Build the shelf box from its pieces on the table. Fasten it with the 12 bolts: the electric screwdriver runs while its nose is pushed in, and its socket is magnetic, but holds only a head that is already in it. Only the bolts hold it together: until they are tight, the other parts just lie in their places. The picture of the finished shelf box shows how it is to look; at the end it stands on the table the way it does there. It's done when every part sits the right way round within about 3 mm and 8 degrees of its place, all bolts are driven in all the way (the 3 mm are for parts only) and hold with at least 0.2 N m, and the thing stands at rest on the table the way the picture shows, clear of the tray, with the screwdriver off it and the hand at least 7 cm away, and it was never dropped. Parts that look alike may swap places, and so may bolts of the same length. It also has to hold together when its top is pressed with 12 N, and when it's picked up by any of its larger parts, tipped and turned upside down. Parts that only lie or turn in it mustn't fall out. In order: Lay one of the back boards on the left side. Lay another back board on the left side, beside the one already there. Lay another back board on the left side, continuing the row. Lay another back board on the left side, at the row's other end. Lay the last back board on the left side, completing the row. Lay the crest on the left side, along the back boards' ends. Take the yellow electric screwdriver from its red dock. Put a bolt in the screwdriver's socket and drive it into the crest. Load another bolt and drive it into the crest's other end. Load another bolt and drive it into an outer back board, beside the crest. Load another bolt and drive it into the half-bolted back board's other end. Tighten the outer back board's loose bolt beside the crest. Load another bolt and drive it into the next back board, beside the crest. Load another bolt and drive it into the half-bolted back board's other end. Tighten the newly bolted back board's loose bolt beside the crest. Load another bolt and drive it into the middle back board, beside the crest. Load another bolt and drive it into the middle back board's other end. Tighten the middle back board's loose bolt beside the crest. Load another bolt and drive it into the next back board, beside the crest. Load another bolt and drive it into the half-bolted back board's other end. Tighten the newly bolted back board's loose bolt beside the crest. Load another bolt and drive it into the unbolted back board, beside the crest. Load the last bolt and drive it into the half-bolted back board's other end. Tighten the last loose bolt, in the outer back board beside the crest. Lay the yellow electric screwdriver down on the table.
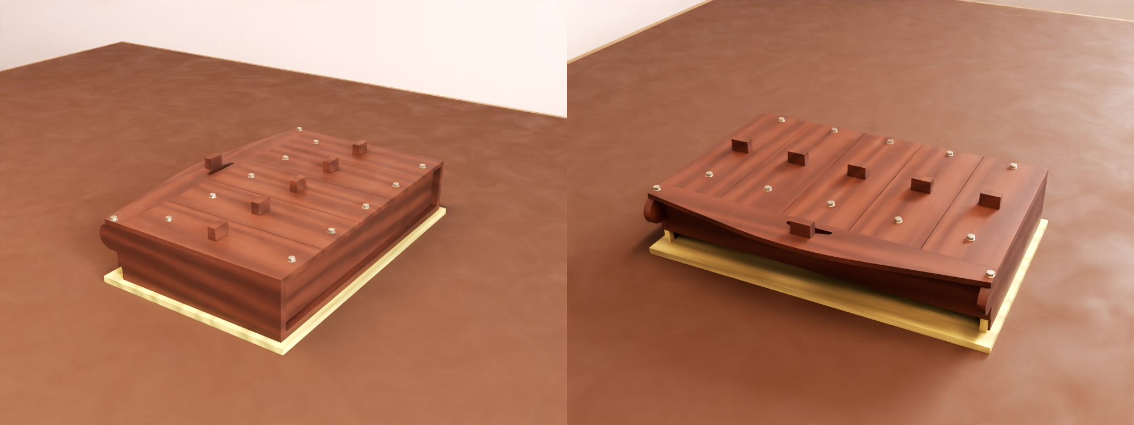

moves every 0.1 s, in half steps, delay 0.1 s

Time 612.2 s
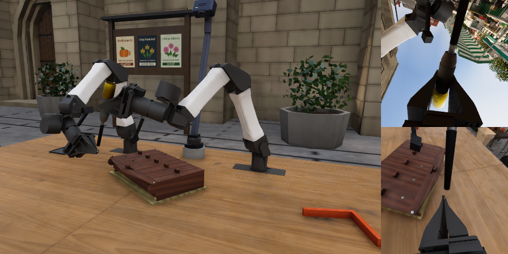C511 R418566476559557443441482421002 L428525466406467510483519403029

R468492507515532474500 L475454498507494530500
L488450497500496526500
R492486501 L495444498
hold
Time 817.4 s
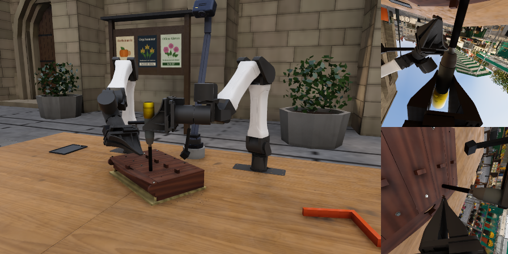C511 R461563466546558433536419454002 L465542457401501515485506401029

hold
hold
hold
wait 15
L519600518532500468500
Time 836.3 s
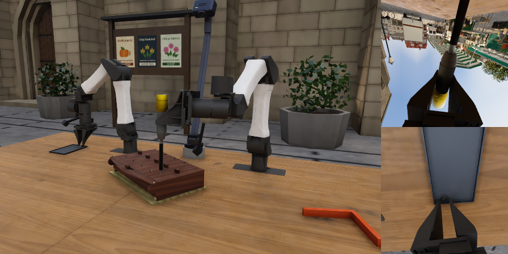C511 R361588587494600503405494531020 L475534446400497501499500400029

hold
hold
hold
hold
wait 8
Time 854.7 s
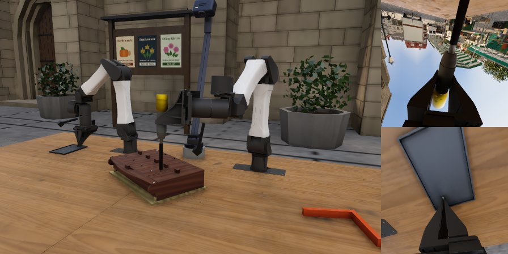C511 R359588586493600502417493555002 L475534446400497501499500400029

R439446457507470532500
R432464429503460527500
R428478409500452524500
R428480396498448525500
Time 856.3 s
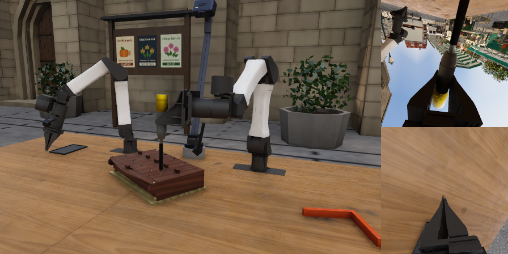C511 R346579527468592479410463477002 L475534446400497501499500400029

R523474354487444521500
R531474357487446521500
R541474360485446520500
R550474365485446520500
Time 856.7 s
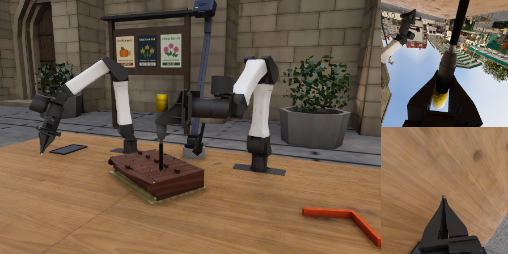C511 R352577508468589467421456457002 L475534446400497501499500400029

R556476368484448518500
R564474372484446518500
R572474370484446518500
R582472372481444517500
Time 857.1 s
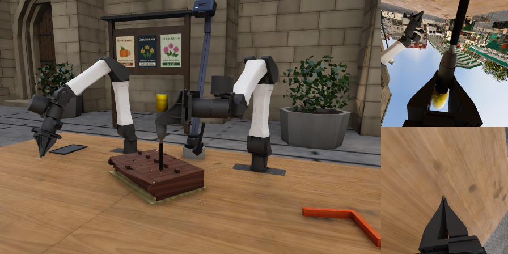C511 R362575491473585455436449442002 L475534446400497501499500400029

R590472376481444517500
R598472380480444515500
R605472386480444515500
R613472389479444516500
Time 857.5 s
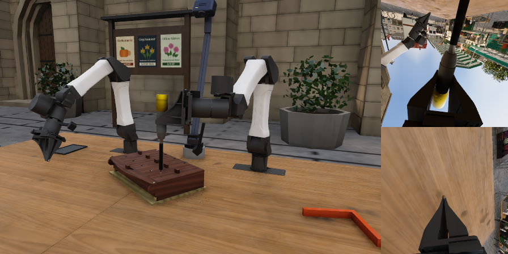C511 R377573475481581444455443431002 L475534446400497501499500400029

R618472396478444514500
R621472403478446514500
R623472411479448511500
R630470417476448510500
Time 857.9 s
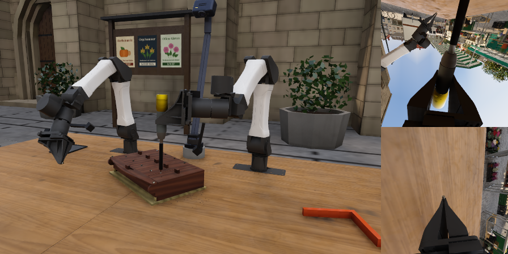C511 R395571463493576436476436427002 L475534446400497501499500400029

R636468423476446510500
R644468430475444509500
R652468438475444509500
R656468447475444509500
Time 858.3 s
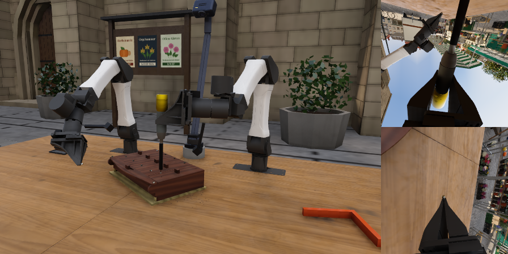C511 R415569454507571430496430428002 L475534446400497501499500400029

R660468456475444507500
R662468466475444507500
R663468472474444505500
R661470484475446502500
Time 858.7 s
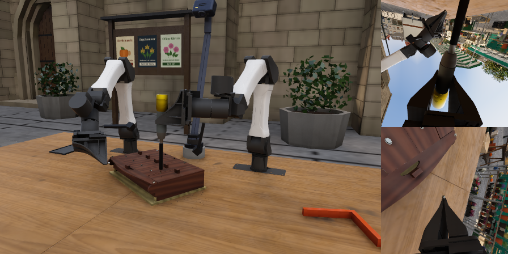C511 R439566450524566429515425436002 L475534446400497501499500400029

R656470493475448502500
R644474500477452502500
R626476504480458500500
R599480502483468501500
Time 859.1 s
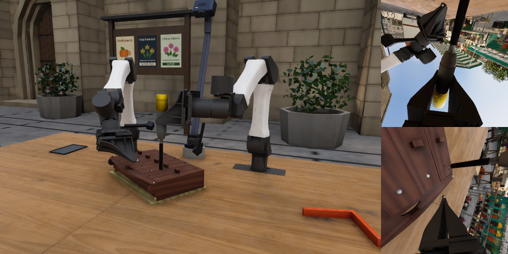C511 R461563452540561431530420447002 L475534446400497501499500400029

R570484500487476499500
hold
hold
hold
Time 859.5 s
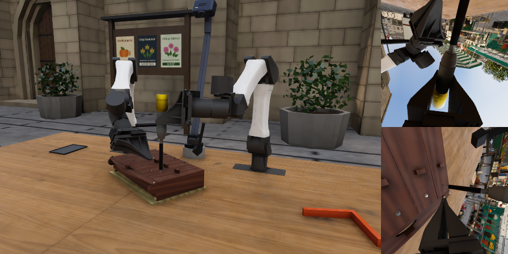C511 R471562454547558434535419453002 L475534446400497501499500400029

R510492487494496501500
hold
hold
hold
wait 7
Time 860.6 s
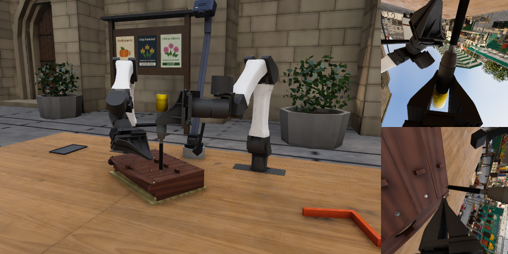C511 R471562454547558434535419454002 L475534446400497501499500400029

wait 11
L499452498
R505494491496498500500 L498462496487500510500
R500494496498500501500 L499480492490502507500
R497494499 L498488490493504505500
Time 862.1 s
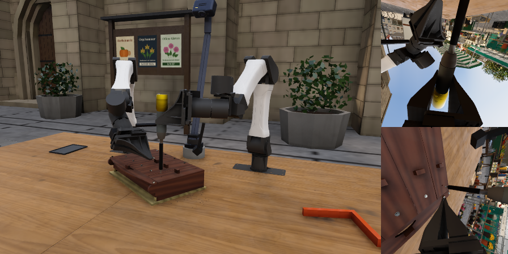C511 R471562454547558434535419454002 L475534446400497501499500400029

L497494488
L497494488495502504500
R499494498500500500500 L496490486
hold
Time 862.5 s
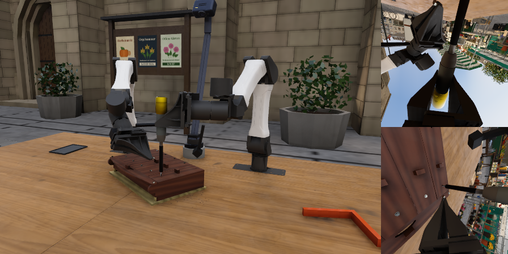C511 R471562453547558433535419454002 L475537445400498502498502400029

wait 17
L499478487
L500480485490498507500
hold
hold
L502480484
L501480482
hold
L503478481
hold
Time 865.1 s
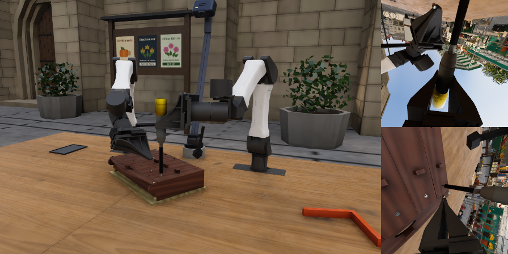C511 R471562453547558433535419454002 L475537445400499501498503400029

L501474487488498507500
L497472493
L490472498491500508500
L489474500
hold
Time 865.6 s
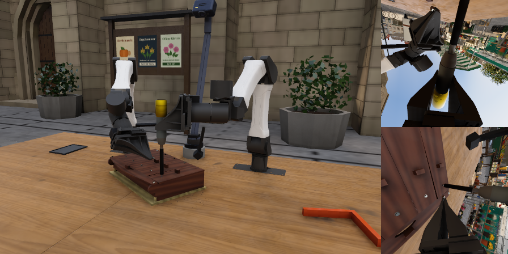C511 R471562453547558433535418454002 L475538445400499501499503400029

hold
hold
hold
hold
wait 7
